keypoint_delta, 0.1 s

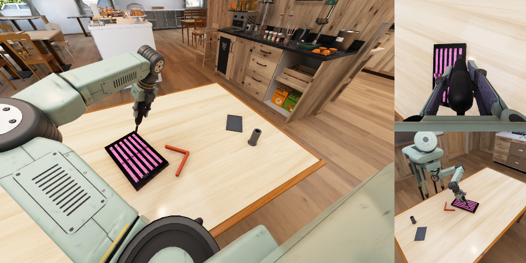R -261 365 485, -44 90 2, 61 28 74, 31. Base. Head -26 45. Camera 550, 0 71 71, 100 0 0

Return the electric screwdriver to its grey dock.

R524478499523510522487493478
